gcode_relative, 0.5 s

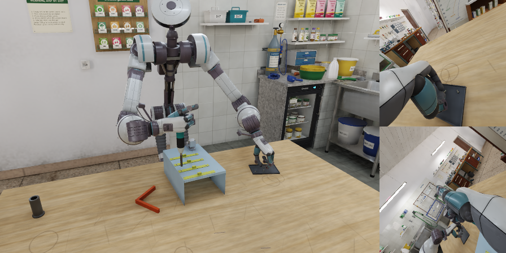R 745 -109 381, -54 84 2, 84 54 2, 0, tips 84 118 98, 32 49 81, 7 49 83. L 726 308 22, 6 -3 -100, -94 -35 -4, 0, tips 24 -46 133, 27 -72 135, 9 -54 93. Base. Camera 1755 -470 752, -88 30 -37, 33 94 -1

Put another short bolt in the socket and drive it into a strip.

T2 G91 G1 X-6.7 Y1.7 Z-3.7 A0.6 B0.0 C29.0 S0.0
